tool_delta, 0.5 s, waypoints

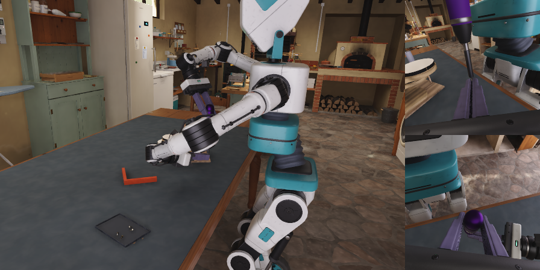R 43 278 1162, 44 80 -41, -68 0 -73, 35. L 29 450 1158, 73 27 62, 65 0 -76, 2. Base. Camera 1311, 1 29 96, 100 -4 0

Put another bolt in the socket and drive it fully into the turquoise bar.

R499499499507501492490 L500500500500500500498 B500500500
